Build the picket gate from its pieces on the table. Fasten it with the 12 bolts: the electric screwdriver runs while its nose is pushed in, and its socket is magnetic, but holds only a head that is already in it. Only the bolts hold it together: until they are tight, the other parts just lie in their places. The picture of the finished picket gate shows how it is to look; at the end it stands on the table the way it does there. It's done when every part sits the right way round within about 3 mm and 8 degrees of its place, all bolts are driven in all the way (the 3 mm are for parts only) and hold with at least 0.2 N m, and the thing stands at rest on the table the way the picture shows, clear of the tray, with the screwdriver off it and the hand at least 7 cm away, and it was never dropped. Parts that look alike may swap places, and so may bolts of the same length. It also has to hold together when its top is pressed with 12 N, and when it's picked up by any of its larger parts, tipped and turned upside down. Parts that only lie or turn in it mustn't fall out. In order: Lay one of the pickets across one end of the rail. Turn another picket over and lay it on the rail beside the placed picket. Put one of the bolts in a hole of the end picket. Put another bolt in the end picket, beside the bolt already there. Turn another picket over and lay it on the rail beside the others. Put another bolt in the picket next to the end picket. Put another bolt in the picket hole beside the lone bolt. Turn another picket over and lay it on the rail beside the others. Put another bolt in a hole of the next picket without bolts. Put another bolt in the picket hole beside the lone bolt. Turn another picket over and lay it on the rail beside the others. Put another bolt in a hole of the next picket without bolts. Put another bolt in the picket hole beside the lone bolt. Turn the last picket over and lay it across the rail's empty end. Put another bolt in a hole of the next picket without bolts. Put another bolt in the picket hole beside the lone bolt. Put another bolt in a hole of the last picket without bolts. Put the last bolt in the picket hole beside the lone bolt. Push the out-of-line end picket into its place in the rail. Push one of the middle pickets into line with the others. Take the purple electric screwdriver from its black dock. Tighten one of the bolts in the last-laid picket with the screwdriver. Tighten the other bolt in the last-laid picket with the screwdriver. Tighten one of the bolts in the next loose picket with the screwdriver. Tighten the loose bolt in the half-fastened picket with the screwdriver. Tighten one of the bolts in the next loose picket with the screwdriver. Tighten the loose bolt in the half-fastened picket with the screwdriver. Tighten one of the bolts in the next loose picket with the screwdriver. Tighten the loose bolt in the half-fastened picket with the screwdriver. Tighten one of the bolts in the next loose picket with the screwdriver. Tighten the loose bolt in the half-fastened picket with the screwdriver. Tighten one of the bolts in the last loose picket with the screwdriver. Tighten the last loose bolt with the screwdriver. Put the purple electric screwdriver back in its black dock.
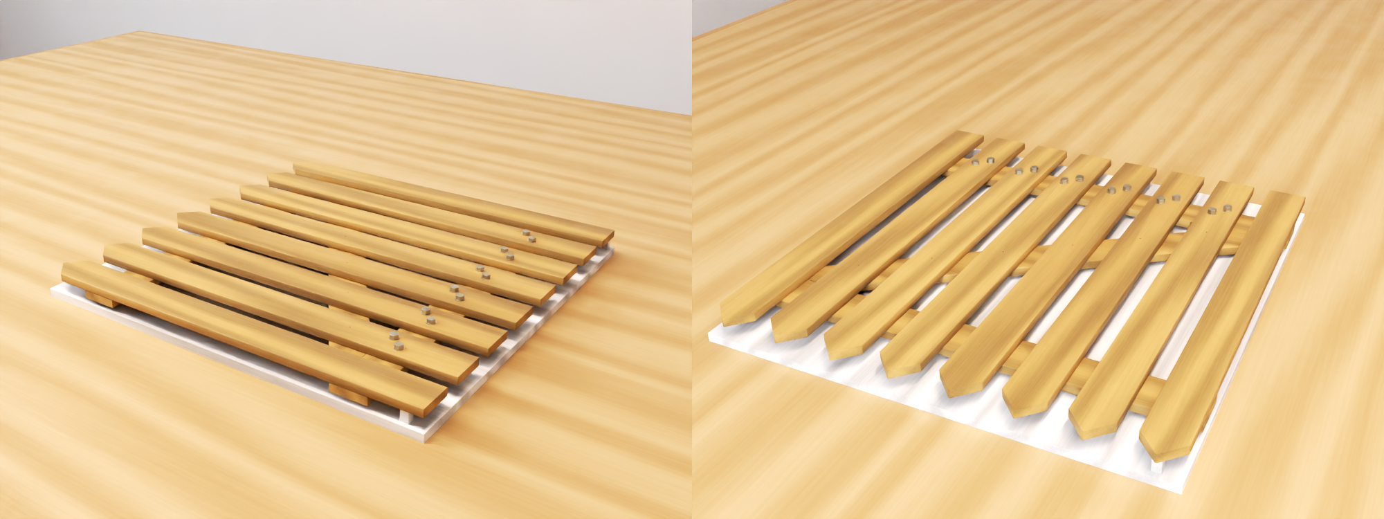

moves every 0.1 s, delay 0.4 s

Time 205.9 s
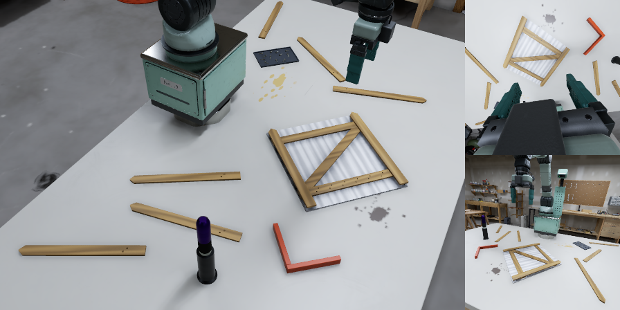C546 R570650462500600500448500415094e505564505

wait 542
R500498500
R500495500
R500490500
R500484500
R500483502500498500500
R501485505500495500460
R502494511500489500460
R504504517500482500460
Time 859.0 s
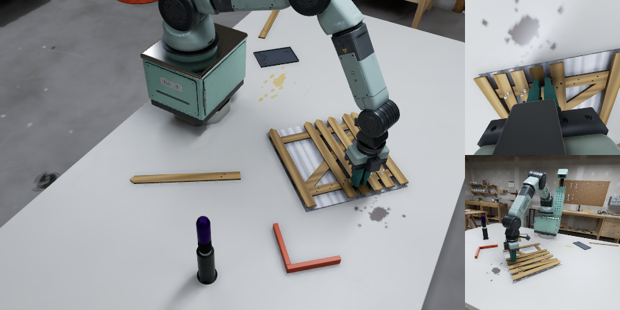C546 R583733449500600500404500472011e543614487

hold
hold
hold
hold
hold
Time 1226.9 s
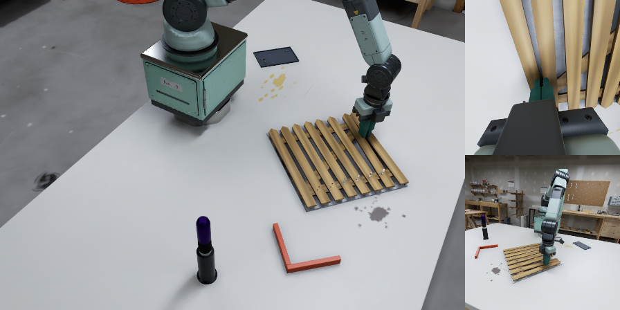C546 R597734497499600501404500473005e553611521

hold
hold
hold
hold
hold
hold
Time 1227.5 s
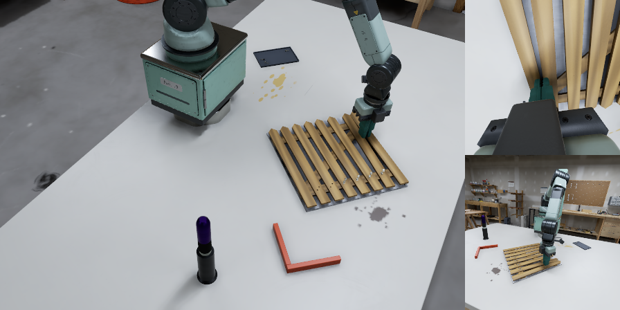C546 R597734497499600501404500473005e553611521

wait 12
R500500500500500500506
R500499500
R500497500
R500495500
R500492500
R500489500
R500487500
R498488498
R496488494
R492491486
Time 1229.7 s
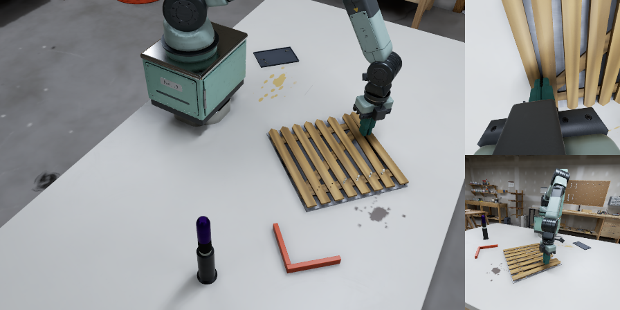C546 R597730497499600501404500473005e552608521

R489493479
R484496472
R480498466
R477500462
R476500462e492496476
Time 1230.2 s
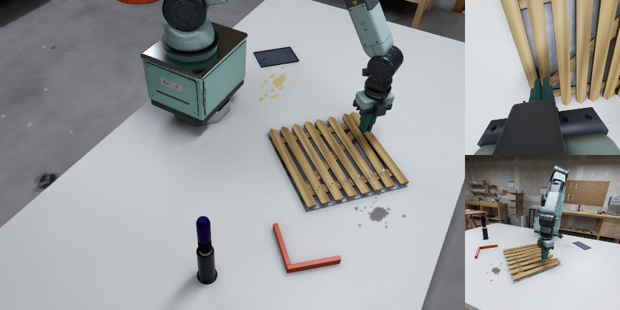C546 R594725493499600501404500473005e550604520

R476500461
R477499462499500500500
R476499461499499500500
R477500462
R478502465
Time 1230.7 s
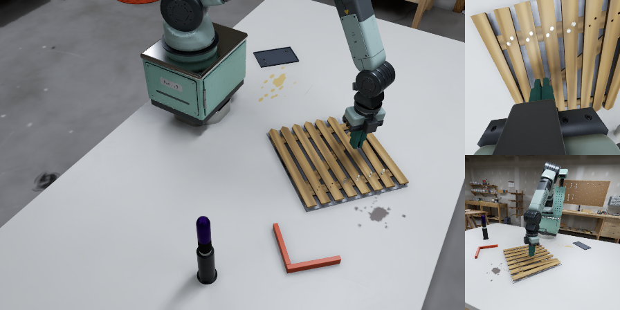C546 R582724473499600502404500473005e545601505

R479504465
R482507471
R486508479
R492507487
R496506493
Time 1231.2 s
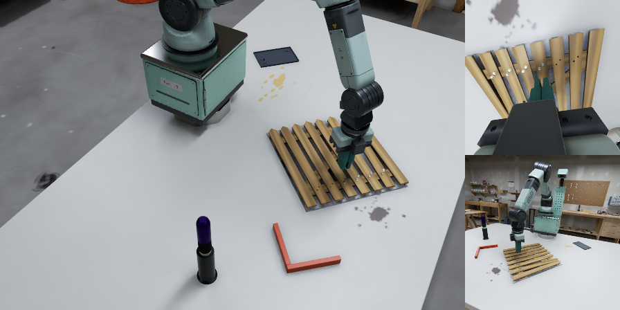C546 R571725455500600501404500472005e541601494

R499504498
hold
hold
hold
hold
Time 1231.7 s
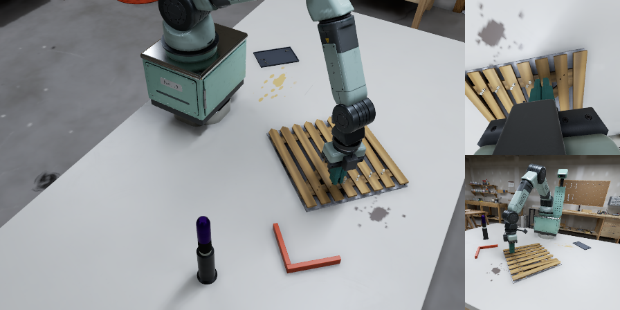C546 R566728447499600501404500472005e538604486

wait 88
R500502499
R500503499
R500504500
R500503500
hold
hold
R500500500
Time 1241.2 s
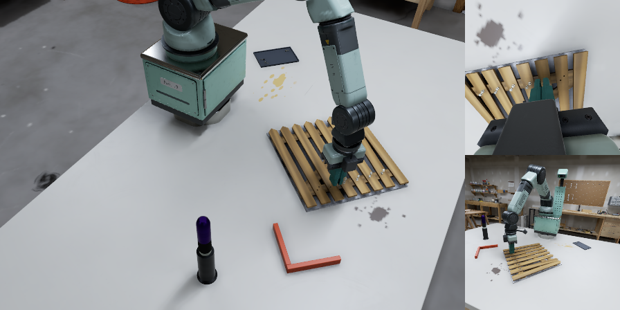C546 R566729446499600501404500472005e538605486

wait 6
R499500500
hold
hold
hold
hold
hold
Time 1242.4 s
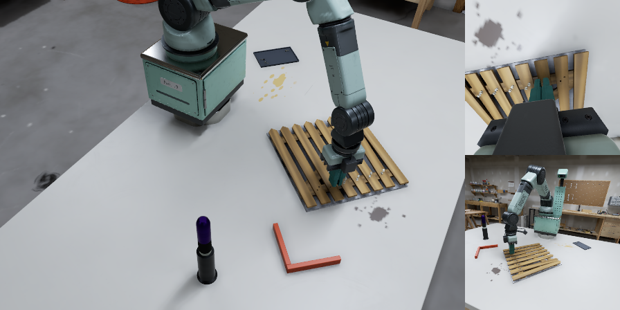C546 R566730446499600501404500472005e538606486

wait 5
R500501500
R500503500
R500503500
R500503500
R500503500
R500504501
R500503501
R500503500
R500503500
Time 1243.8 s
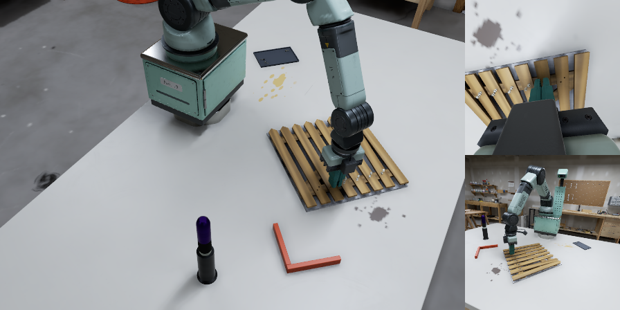C546 R566731446499600501404500472005e539607485

R500503500
R500503500
hold
hold
hold
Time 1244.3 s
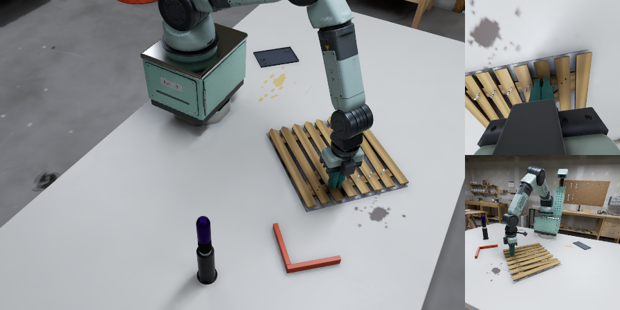C546 R566732447499600501404500472005e539607485

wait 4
Re497500495
hold
hold
R500501500
R500499500
hold
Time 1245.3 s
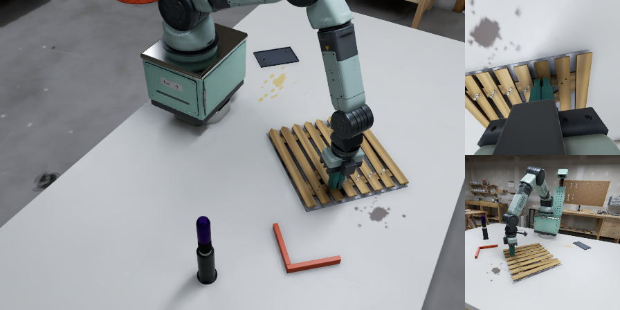C546 R566733447499600501404500472005e538607484

R500499500500500500515
R500500500500500500506
hold
hold
hold
hold
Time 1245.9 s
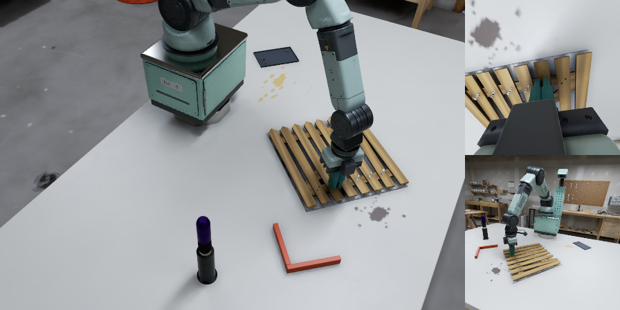C546 R566732447499600501404500472009e538607484

hold
hold
hold
hold
hold
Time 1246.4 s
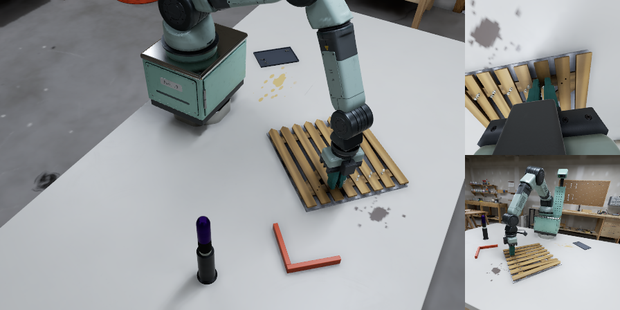C546 R566732447499600501404500472011e538607484

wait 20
R500498500
R500497500
R500493500
R500490501
R502487503500497500500
R504486506500494500500
R509489513500489500500
R514493520500483500500
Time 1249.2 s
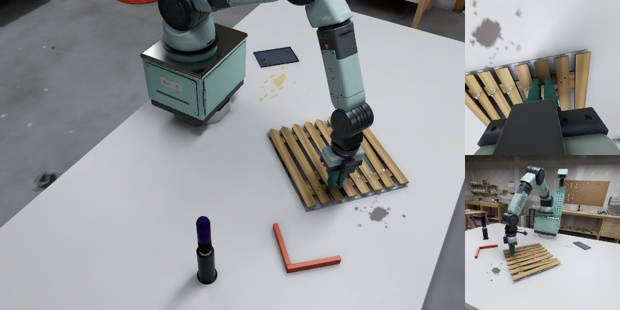C546 R566731447499600501404500472011e538606484

R517497527501477500500
R520499533501472500500
R521499537500469499500
R520499540500469499500
R518499540500469500500
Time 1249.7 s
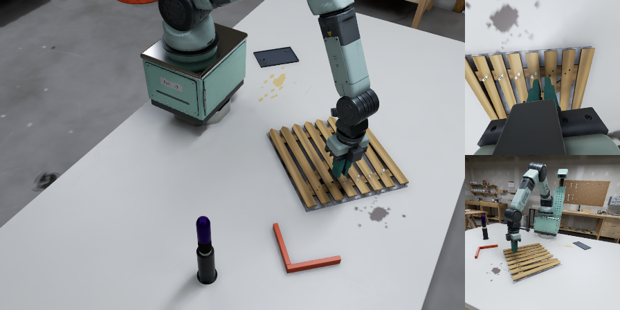C546 R571725453499600500412500453011e538601489

R517498540500469500500
R516498540501469500500
R515499542501469500500
R512500541500470500500
R511499544500468499500
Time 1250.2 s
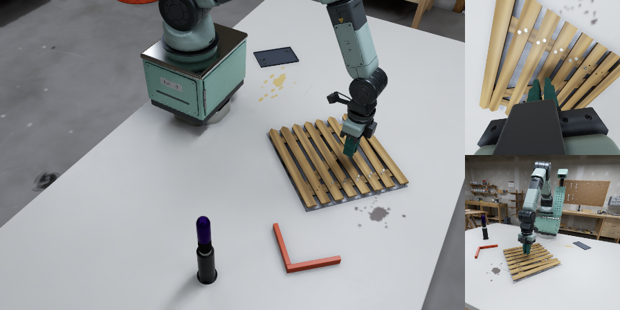C546 R581724474500600501450500413011e541599498

R509499543501468499500
R508500543501469500500
R506501542500469500500
R504501542500469500500
R503500542500469500500
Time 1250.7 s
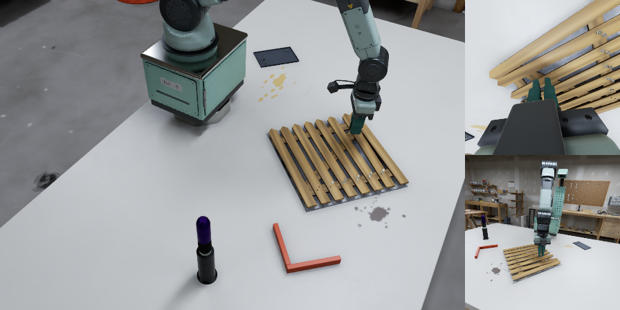C546 R588724496500600501506501400011e543597507

R501500541501469500500
R499500543501469499500
R498500543500468499500
R497500542500468500500
R495501542500469500500
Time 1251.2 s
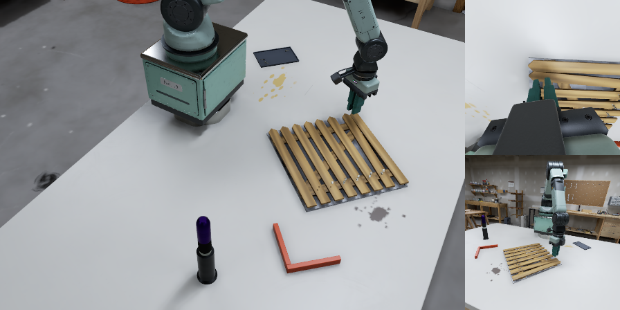C546 R590724516499600501554501416011e545597514

R494501542501469500500
R493500543501468500500
R492499542500469500500
R490499541500469499500
R489500539500469499500
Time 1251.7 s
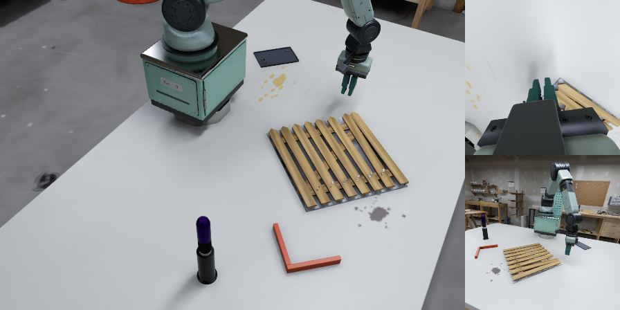C546 R588724541499600501594501465011e547598525

R487501538500469500500
R485501539500468500500
R484500538501469500500e499501520
R483500537501469500500
R481501536500469500500
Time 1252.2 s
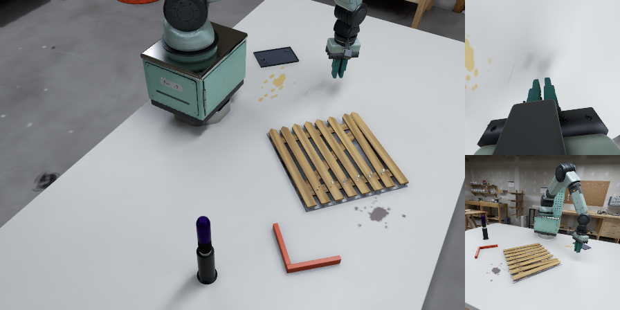C546 R584724562500600501598500522011e547598534

R480502533500469499500
R479502534500469499500
R478502533500469500500
R477502533500469500500
R476502531500469500500
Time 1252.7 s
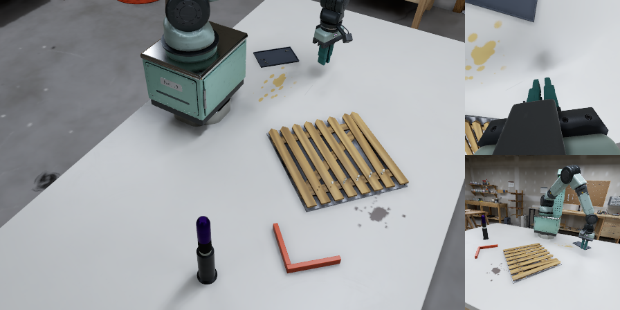C546 R574724581499600501570500571011e547599544

R475502531500469500500
R474502530500469500500
R473503530500468500500
R474505526500471500500
R475507523500475500500
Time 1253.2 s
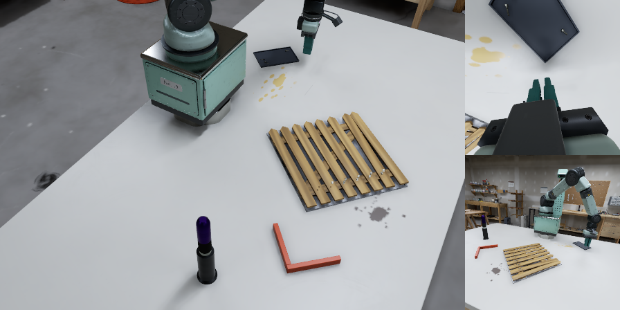C546 R563725597500600500525500597011e546601552

R481509517500481500500
R486510512500486500500
R493510506500493500500
R497508502
R500505500
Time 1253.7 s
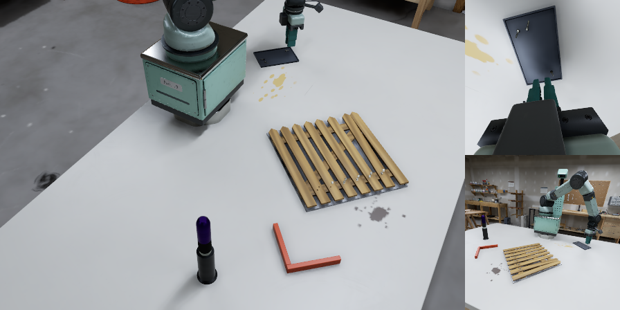C546 R549728613500600500469500595011e544605563

hold
hold
hold
hold
hold
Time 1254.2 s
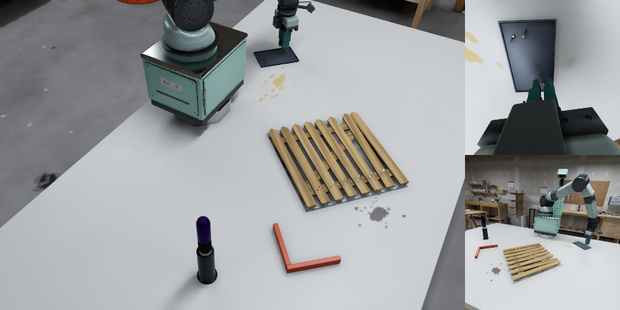C546 R546732615500600500460500592011e544608566

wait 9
R501501500500499500500
R503503501500498500500
R505507502500498500500
R506510503501497500500
R506512503
R503510502500499500500
R501508501
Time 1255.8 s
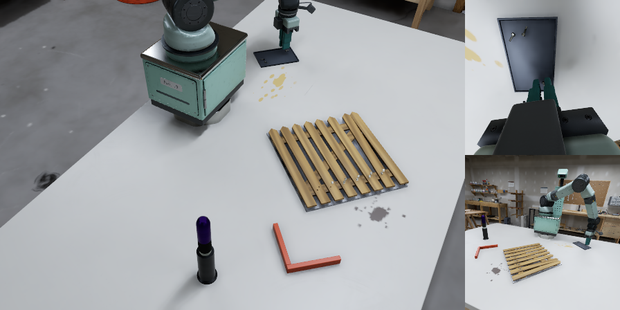C546 R547733615500600500458500591011e545610566

hold
hold
hold
hold
hold
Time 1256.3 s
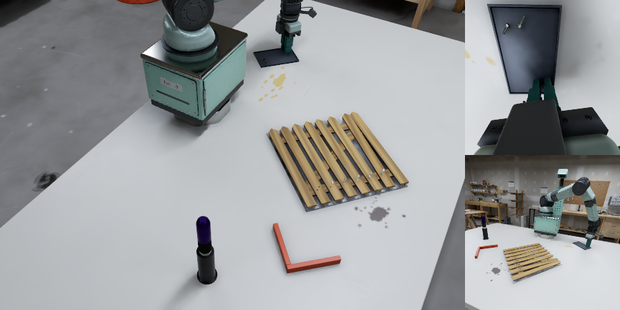C546 R549738616500600500456500590011e546614567

hold
hold
R500501500
R500502500
hold
R500501500500500500496
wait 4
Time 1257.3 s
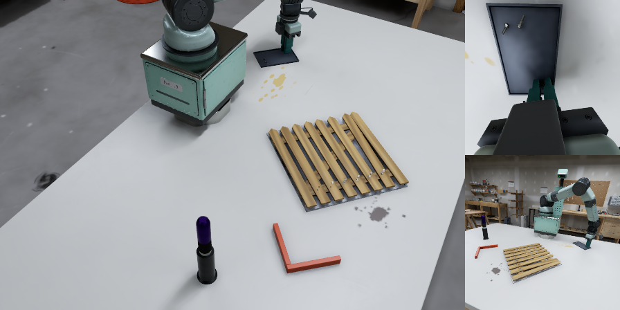C546 R549738616500600500456500590011e546614567

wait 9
R499500501
R499497501
R500493500
R501489499
R501487497500503500500
R502486494500507500500
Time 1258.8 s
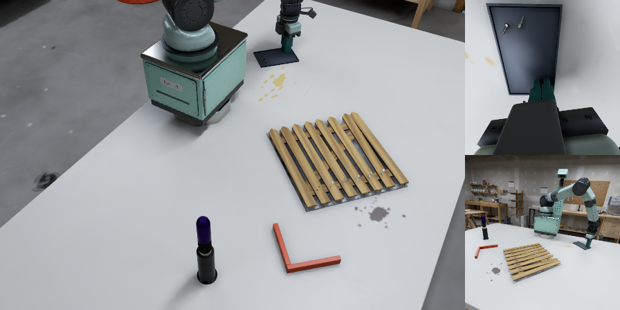C546 R548738616500600500456500590006e546614567

R505487489500513500500
R507488484500519500500
R508491479500525500500
R510493476500529500500
R511494473500531501500
